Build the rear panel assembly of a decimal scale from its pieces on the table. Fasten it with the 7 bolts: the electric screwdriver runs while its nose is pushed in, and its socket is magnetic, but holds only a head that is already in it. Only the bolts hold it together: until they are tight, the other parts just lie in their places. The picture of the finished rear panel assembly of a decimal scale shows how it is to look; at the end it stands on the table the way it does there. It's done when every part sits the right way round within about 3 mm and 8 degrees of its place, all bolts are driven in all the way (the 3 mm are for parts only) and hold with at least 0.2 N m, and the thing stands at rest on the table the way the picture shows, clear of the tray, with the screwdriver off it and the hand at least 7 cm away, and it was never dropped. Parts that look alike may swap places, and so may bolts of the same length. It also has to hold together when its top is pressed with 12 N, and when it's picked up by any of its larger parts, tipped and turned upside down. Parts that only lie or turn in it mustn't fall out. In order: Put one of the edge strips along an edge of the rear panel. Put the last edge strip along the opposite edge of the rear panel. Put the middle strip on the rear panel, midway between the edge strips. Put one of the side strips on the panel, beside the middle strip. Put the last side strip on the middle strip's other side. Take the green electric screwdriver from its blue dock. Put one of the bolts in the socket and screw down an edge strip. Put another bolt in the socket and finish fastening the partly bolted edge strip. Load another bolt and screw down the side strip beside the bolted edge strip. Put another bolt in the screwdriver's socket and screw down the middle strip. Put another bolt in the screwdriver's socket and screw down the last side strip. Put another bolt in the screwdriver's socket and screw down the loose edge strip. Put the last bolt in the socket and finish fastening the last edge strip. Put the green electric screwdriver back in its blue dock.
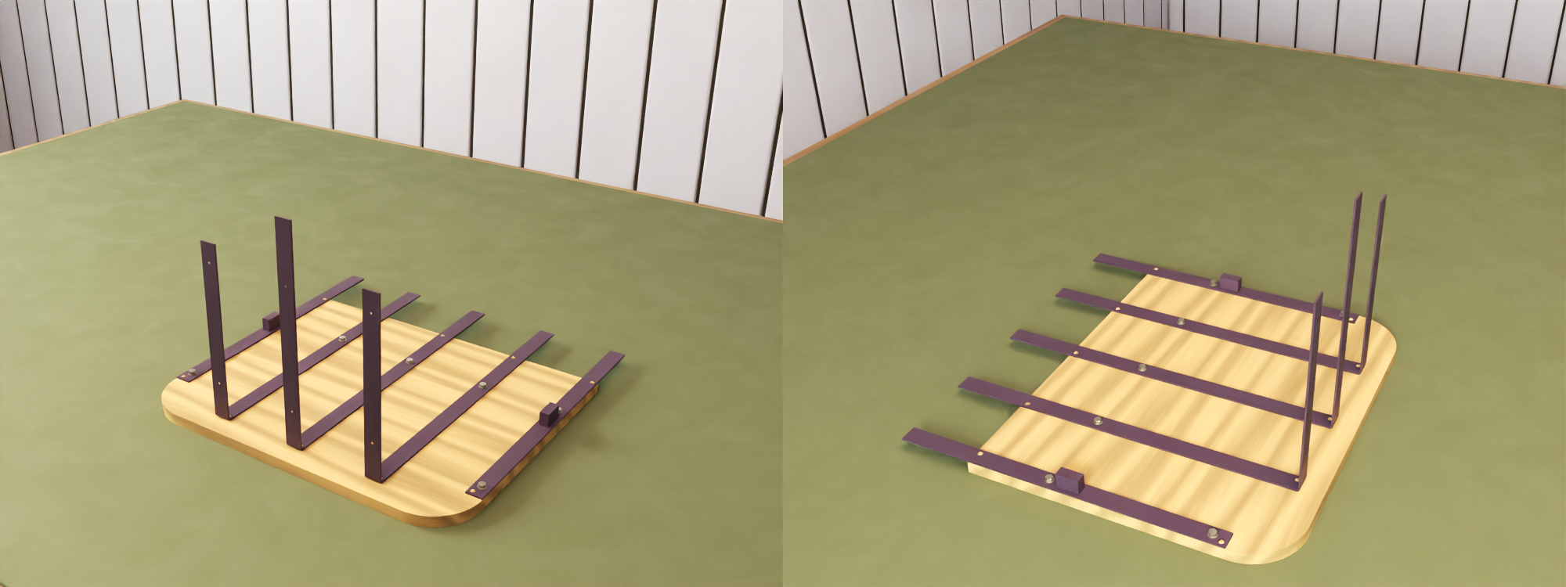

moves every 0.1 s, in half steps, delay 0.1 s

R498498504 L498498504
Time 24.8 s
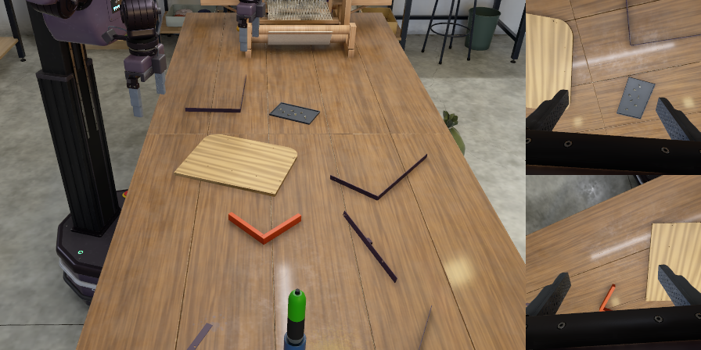C534 R435650541500600500529500596110e363559552 L493656652499600501528499596110e469578721

hold
hold
hold
hold
L500500502
hold
hold
hold
R498498502
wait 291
R498498502
R496496496500502498500
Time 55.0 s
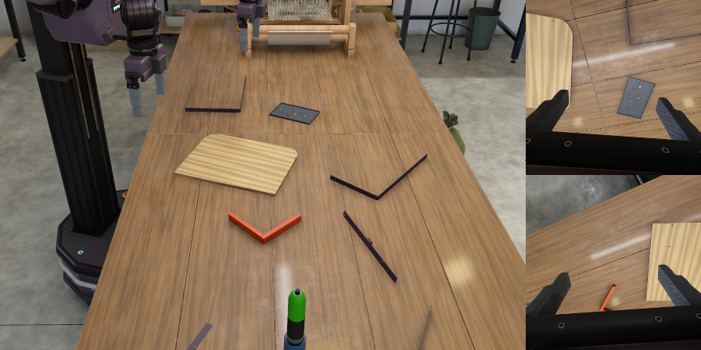C534 R435650541500600500529500596110e363559552 L493656652499600501528499596110e469578721

R494494485498506496500
R491492473498508496500
R486492460499512494500
R482492450499516492500
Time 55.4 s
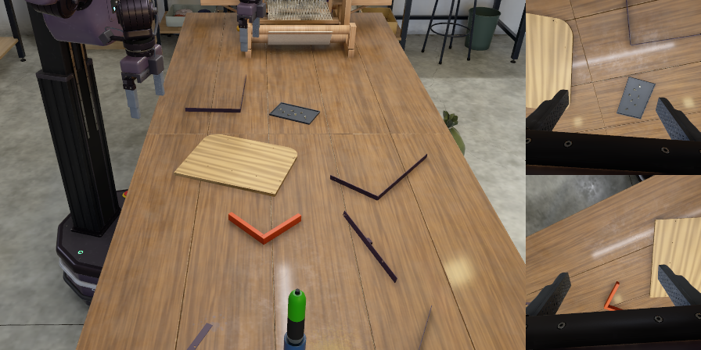C534 R434649536503600500533499594110e359561551 L493656652499600501528499596110e469578721

R477492441499518490500
R469496436499518490500e468516494
R462500431499520488500
R456506426501524488500
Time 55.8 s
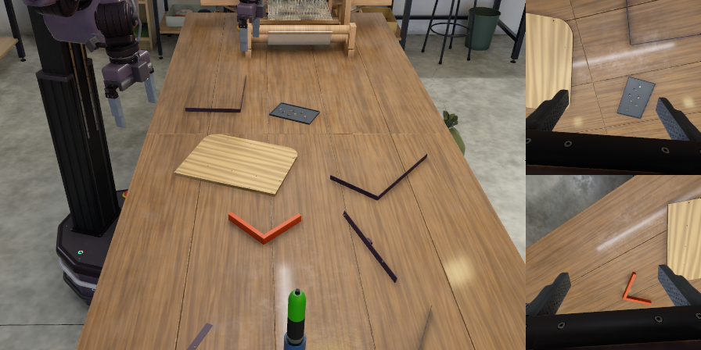C534 R428648522510599499546496589110e350565549 L493656652499600501528499596110e469578721

R452514428503524490500
R448526430503524490500e467544486
R445536435503524490500e466554482
R442548441505522493500e472558483
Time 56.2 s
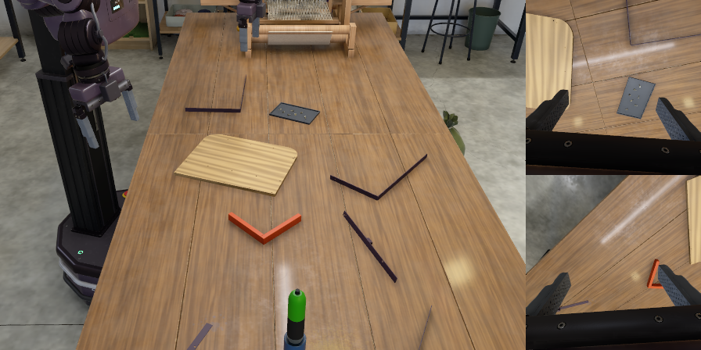C534 R418653506519598499561489579110e341574547 L493656652499600501528499596110e469578721

R443558449507520495500e480560482
R450568460506516497500e488564482
R457572469506514499500e496564481
R464578478508512501500e502564480
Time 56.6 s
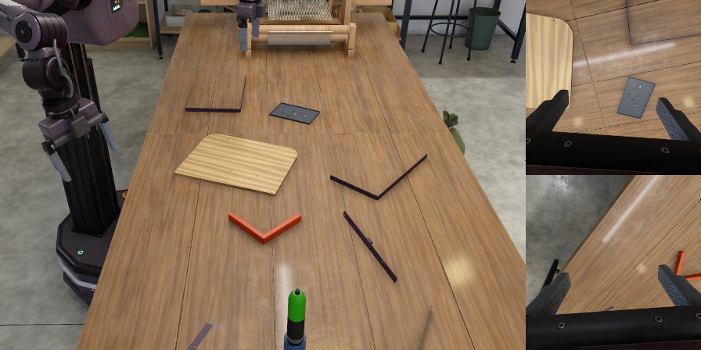C534 R407667495523597502571482569110e337588543 L493656652499600501528499596110e469579721

R474578485508508503500e512562481
R479578490505504505500e520558482
R485574494503502506500e524554483
R494564497503500508500
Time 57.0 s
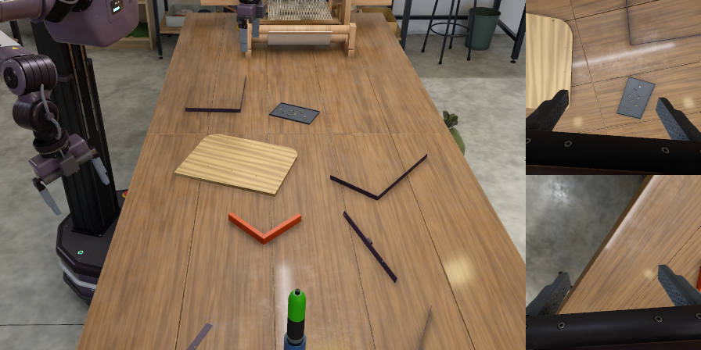C534 R401685491520598507575480564110e340600540 L493656652499600501528499596110e469578721

R498558498501498508500
R499550494499496510500 L498500504
R503538492497494510500
R505530491497492510500
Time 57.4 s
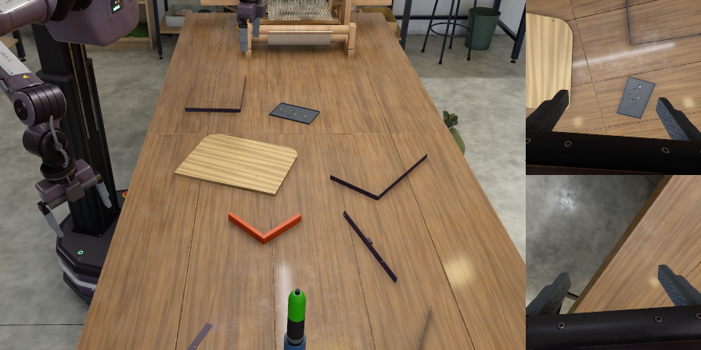C534 R402698489513599508574485565110e347606537 L493656652499600501528499596110e469578721

R503520488495492509500e541520491
R504512486495494509500
R504506486493494509500e535506494
R504502486493494507500 Le499510494
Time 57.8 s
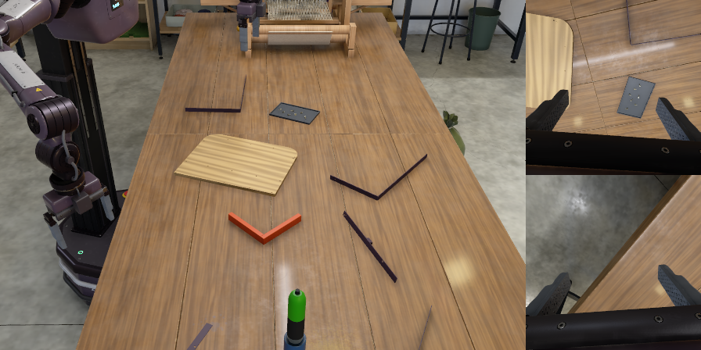C534 R403702486506600505571492570110e354609536 L493656652499600501528499596110e469577721

R504494484493496505500e527500495
R499496490495496505500 Le499506494
R503492490496496504500e523492497
R498498496498498504500
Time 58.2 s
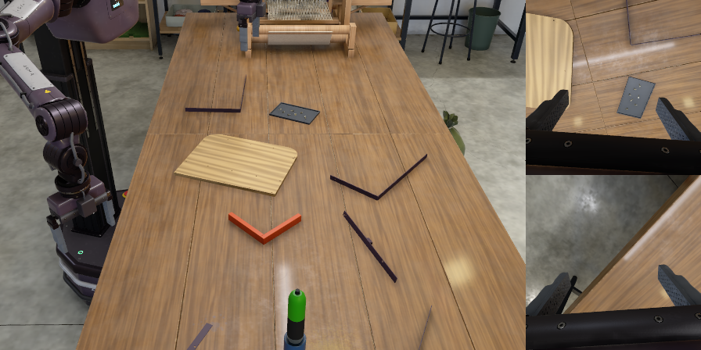C534 R404702482501600501569498572110e358610535 L493657652499600501528499596110e469578721

hold
hold
hold
hold
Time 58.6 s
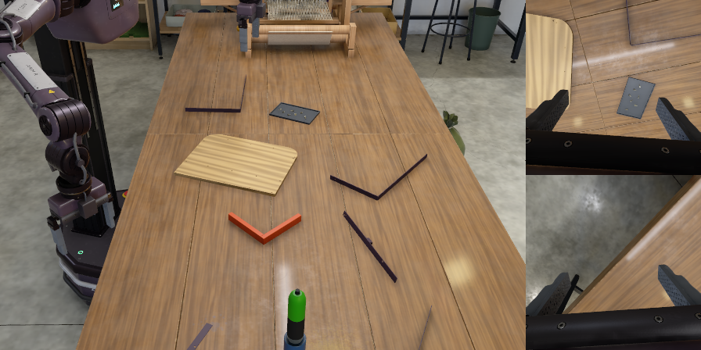C534 R404702481500600500569500573110e359609535 L493656652499600501528499596110e469577721

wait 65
B501497501
B502491504
B503483508
B504475512
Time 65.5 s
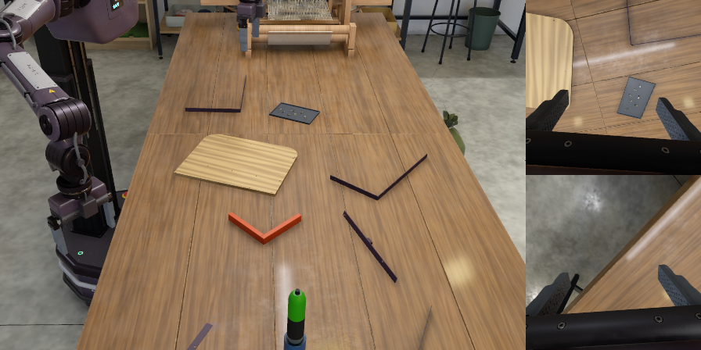C534 R405701480500600500568500573110e360609531 L493656651499600501527500596110e468577718

B506468514
B507462517
B509457520
B510453522
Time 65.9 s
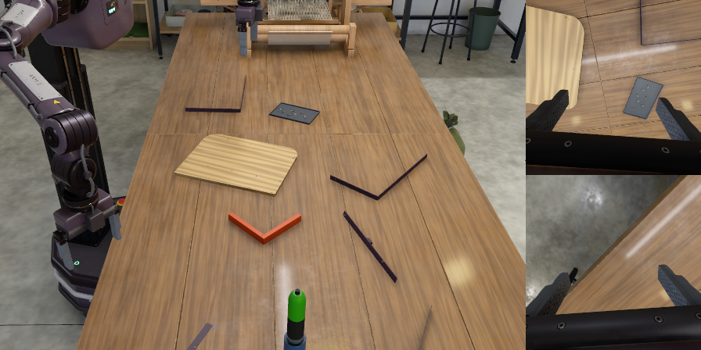C534 R412702466500600500564500576110e366609514 L492656641499600501523499597110e464577707

B510450523
B510447525
B511445526
B512445526
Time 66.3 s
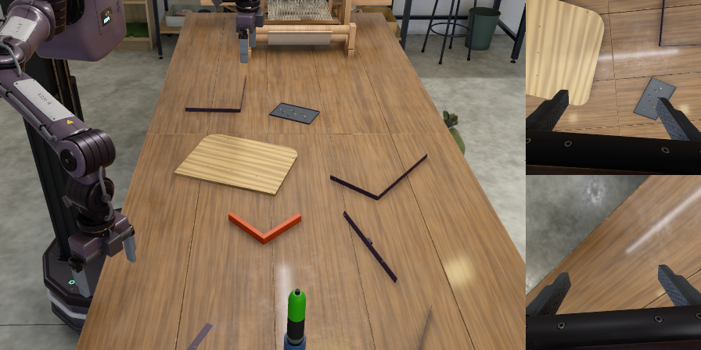C534 R426702447500600500558500581110e375609491 L492656628499600501515499599110e459577691

B512445525
B511447524
B510450523
B509454522
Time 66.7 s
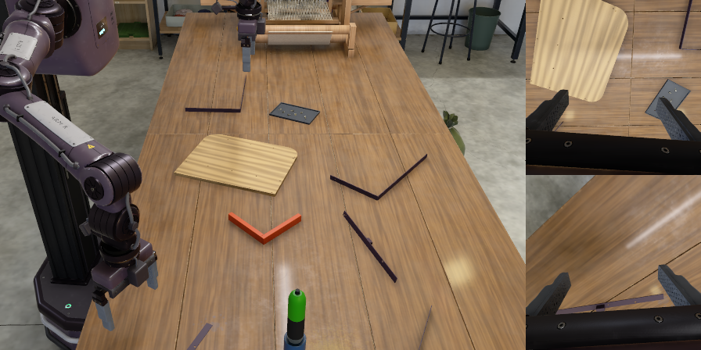C534 R441702428500600501552499585110e387609468 L493656613499600501508499600110e455578674

B508458520
B507464517
B506470514
B504477511
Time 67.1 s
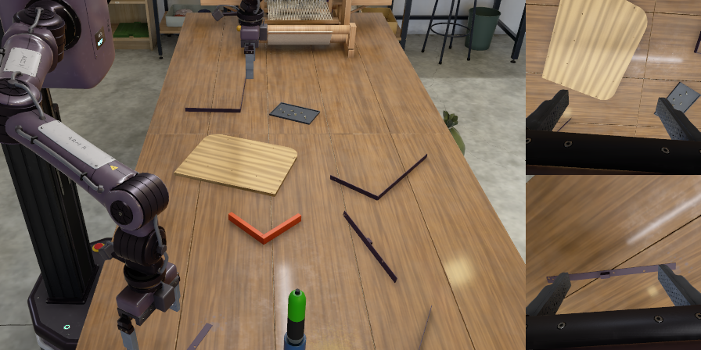C534 R453702414500600501547499588110e396609453 L494656602499600501502499600110e453577662

B503484507
B502492504
hold
hold
